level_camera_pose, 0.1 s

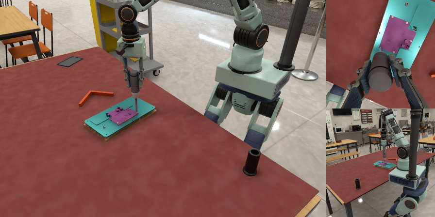R -122 485 914, 0 100 0, -99 0 14, 36. Base. Camera 671, 0 56 83, 100 1 0
R470621478500600500401500514036 B500500500

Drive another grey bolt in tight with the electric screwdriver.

R469622479501600500401501514020
